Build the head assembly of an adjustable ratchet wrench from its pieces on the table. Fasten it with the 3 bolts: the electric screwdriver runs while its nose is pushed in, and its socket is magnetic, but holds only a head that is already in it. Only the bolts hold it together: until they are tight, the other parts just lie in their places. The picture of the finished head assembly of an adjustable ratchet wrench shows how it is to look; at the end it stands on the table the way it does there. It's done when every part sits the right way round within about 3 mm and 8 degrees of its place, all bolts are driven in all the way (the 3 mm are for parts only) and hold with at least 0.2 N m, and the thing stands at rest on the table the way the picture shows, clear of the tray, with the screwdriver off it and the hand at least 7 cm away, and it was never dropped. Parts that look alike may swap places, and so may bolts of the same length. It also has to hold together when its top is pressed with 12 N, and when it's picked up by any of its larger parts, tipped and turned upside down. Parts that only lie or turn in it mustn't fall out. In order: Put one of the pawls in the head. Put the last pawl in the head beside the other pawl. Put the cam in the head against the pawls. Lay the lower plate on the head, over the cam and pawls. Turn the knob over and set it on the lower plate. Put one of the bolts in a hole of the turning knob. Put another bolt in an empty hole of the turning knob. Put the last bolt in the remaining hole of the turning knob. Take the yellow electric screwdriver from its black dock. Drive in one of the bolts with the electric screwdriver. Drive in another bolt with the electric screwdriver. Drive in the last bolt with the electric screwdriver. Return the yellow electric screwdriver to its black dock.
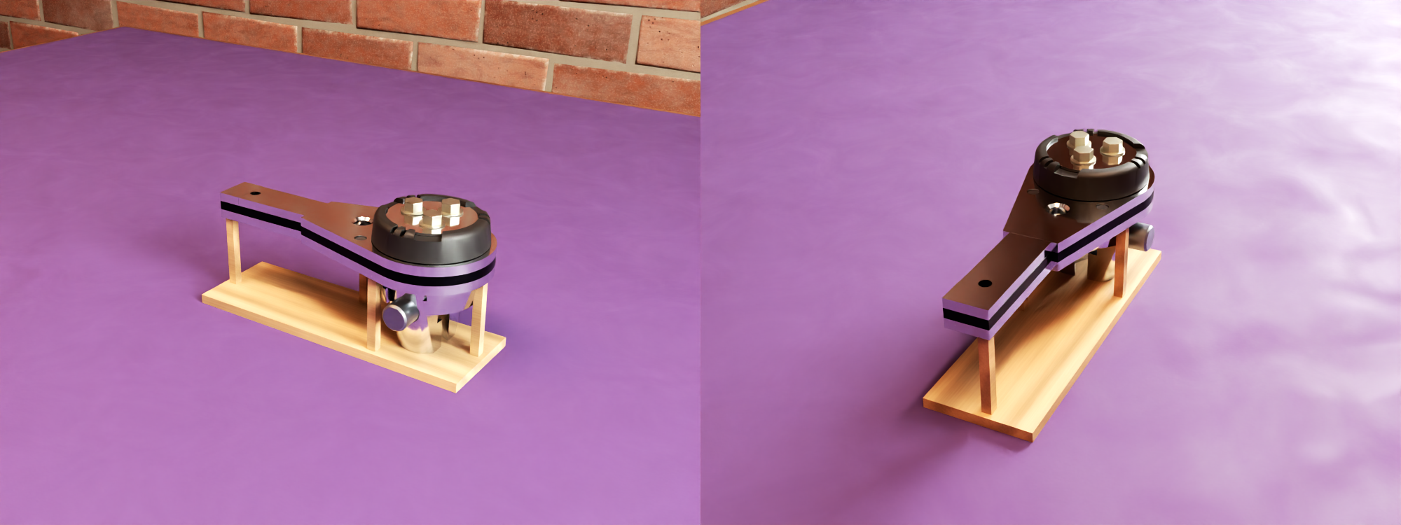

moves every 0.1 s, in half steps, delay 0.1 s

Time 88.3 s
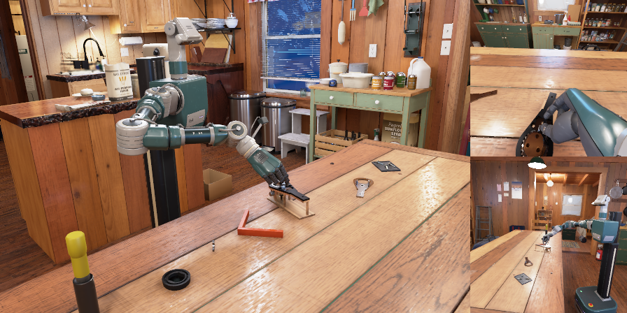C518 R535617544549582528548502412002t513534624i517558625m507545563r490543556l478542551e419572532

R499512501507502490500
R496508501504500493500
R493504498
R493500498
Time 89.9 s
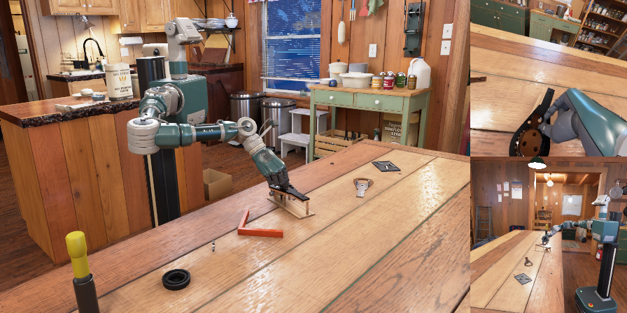C518 R535621544530593519547503412003t515534625i516558626m507545563r490543556l478542551e429571532

R499498501
hold
hold
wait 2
Rt501512496i502490496m500500502r500499502l500499501
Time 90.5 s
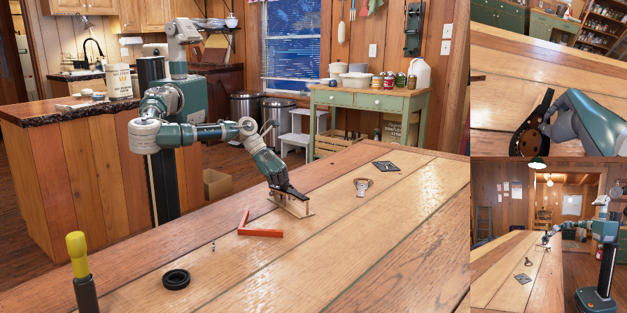C518 R535621543530594519547503412003t515534625i516558626m507545563r490543556l478542551e429571532

Rt500505498i501497498m500498504r500499504l500499503
Rt500500499i500503500m499499507r500498508l501497506
Rt499499499r500499505l501498507
Rt499499500i499504501m500500503
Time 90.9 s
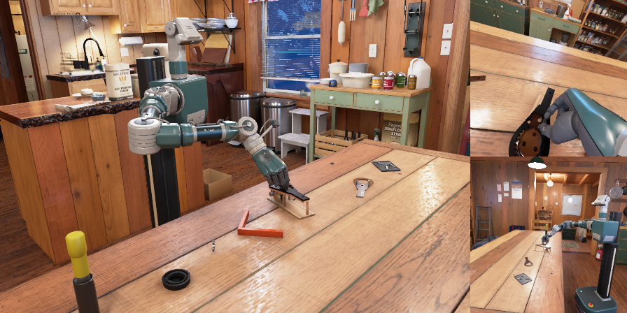C518 R535621543530594519547503412004t515533624i516559625m506544569r490541563l479539557e429571532

Rt499499500i499502500m500500502r500500502
R500494503i499502500m500500504r500499503l500500501
R498488504t500498500i499505500m500500504
R494484503t500496500i499506500
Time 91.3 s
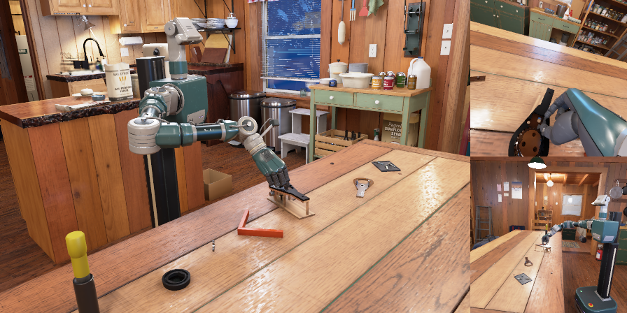C518 R535620543530594519547503412006t515532624i515562625m506544573r490540566l479539559e428571532

R487480501i500503500
R482480498i500501500e480484497
R477482497
R480486497
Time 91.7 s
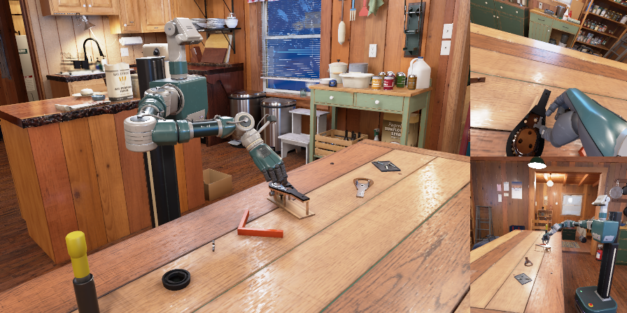C518 R531616542530593519547503412011t515529624i515565625m506544574r490540566l479539559e425568532

R486492500
R493496501
hold
hold
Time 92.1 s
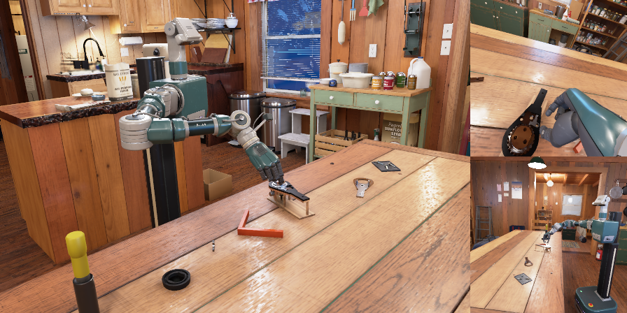C518 R530615542530594519547503412011t515529624i515565625m506544574r490540566l479539559e423568532

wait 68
Rt501499500i500502500
Rt500491502i499511502
Rt500477502i499525502
Rt500467500i500533499
Rt500469497i501528496
hold
